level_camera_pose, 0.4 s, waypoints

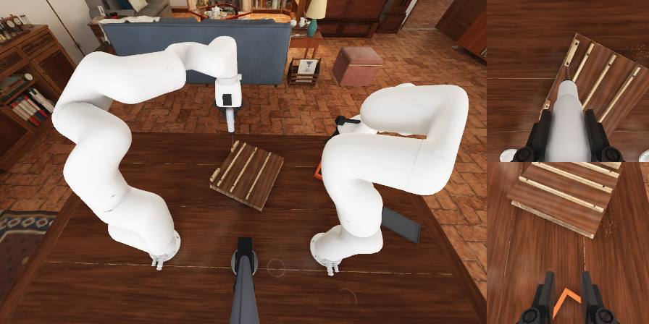R 364 548 493, -64 77 2, 2 0 100, 26. L -58 500 620, 1 100 0, 100 -1 -3, 34. Camera 799, 0 81 59, 100 0 0
R591637373436577502502500600026 L486625405501600500600499497034

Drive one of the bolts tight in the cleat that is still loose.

L485627406500600500600500497000
